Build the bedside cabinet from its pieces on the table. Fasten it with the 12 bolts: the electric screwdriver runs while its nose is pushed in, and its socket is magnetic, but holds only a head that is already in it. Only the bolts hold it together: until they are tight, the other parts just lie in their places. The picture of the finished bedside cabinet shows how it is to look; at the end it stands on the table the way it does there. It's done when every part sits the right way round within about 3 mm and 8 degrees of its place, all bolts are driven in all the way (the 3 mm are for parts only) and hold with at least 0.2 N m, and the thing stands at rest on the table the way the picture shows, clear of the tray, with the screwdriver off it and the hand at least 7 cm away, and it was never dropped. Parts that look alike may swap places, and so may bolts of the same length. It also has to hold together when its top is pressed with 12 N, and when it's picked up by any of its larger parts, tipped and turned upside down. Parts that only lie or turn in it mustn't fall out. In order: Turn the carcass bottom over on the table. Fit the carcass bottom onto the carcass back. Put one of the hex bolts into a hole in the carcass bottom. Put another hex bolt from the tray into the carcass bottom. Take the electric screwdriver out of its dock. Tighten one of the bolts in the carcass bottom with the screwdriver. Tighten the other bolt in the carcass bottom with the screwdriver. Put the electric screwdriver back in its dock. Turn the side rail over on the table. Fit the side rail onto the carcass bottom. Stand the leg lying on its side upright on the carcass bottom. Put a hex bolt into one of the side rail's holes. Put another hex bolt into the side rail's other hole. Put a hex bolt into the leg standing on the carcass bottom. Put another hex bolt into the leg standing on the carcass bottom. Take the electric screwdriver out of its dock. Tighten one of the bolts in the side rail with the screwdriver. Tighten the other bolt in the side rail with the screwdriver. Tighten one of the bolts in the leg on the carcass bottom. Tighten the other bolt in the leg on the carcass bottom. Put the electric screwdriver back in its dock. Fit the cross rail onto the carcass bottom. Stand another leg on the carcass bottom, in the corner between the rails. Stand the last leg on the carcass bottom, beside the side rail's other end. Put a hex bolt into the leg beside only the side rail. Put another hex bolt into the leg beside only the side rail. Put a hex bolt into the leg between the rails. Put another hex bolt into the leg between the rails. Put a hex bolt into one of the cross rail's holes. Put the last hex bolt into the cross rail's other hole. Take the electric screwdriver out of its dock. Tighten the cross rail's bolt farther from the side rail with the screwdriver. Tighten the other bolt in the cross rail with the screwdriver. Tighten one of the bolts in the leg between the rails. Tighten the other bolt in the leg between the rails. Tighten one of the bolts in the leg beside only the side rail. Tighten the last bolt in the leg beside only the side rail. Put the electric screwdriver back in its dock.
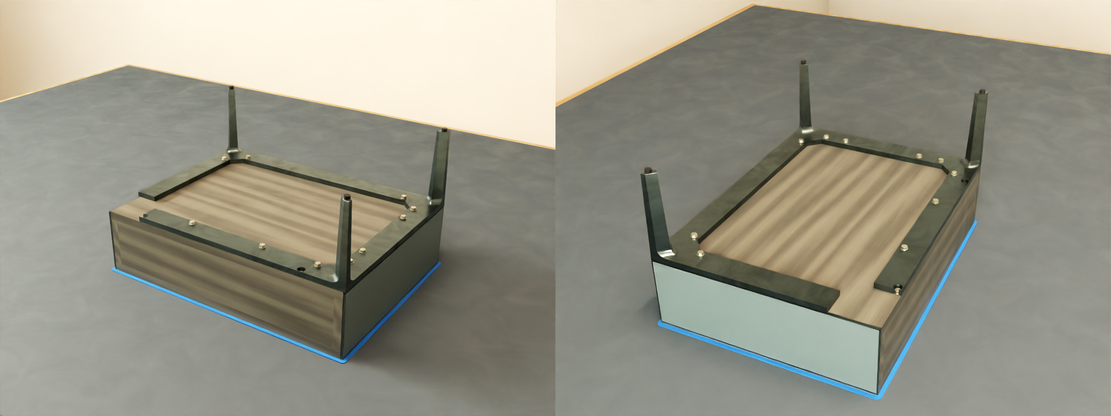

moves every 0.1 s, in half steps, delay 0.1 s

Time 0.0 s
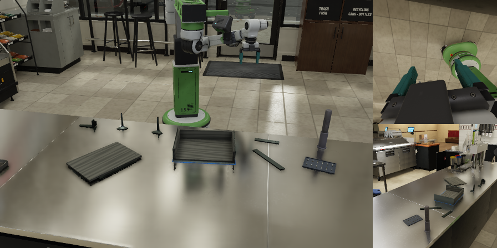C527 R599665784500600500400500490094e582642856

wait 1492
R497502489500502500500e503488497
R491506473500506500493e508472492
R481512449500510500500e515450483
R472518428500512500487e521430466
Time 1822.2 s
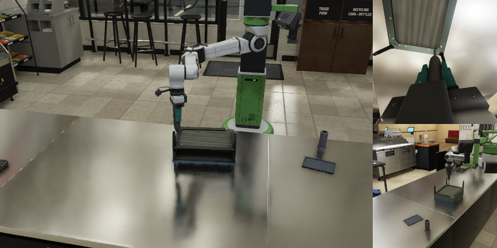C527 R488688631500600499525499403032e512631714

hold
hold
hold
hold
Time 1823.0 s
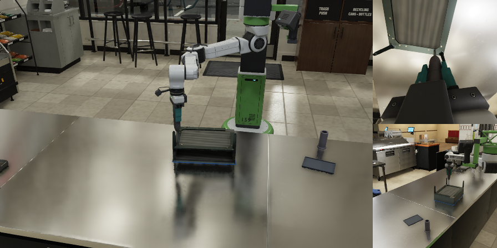C527 R488688631500600499525499403032e512631714

hold
hold
hold
hold
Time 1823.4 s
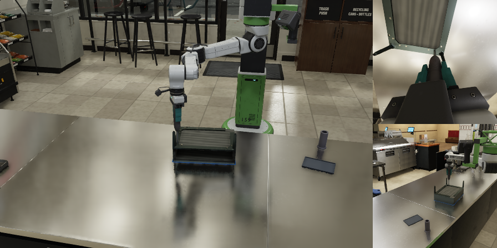C527 R488688631500600499525499403032e512631714

hold
hold
hold
hold
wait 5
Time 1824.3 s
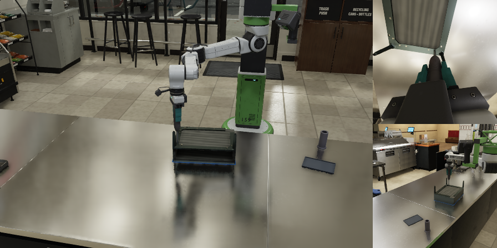C527 R488688631500600499525499403032e512631714

hold
hold
hold
hold
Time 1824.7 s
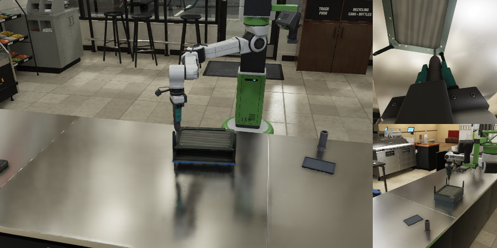C527 R488688631500600499525499403032e512631714

hold
hold
hold
hold
hold
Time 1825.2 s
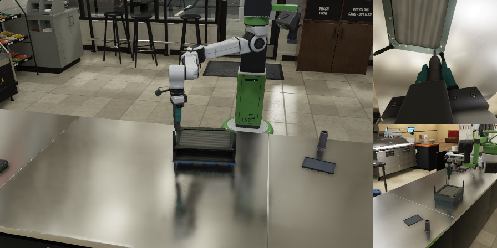C527 R488688631500600499525499403032e512631714

hold
hold
hold
hold
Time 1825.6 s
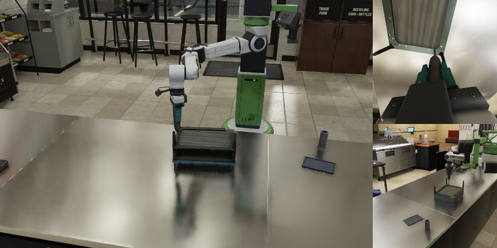C527 R488688631500600499525499403032e512631714

hold
hold
hold
hold
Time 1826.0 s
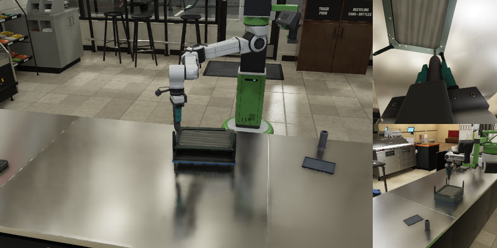C527 R488688631500600499525499403032e512631714

hold
hold
hold
R500506500
R500492500
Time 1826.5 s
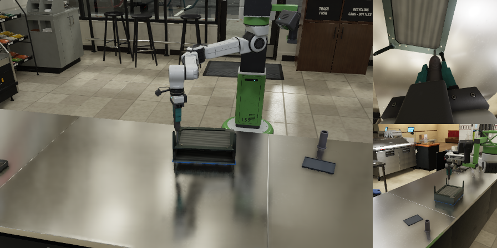C527 R488688631500600499525499403032e512631714

R503474497e498480499
R509460488
R514448479
R517456476
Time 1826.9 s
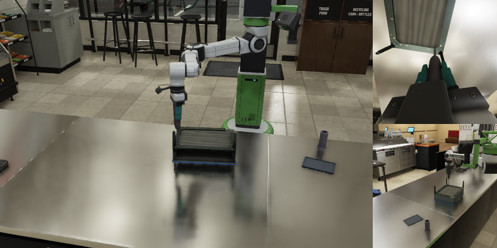C527 R489683630499600499525500403032e512628713

R518472478
R514482485
R508488492
R505492497
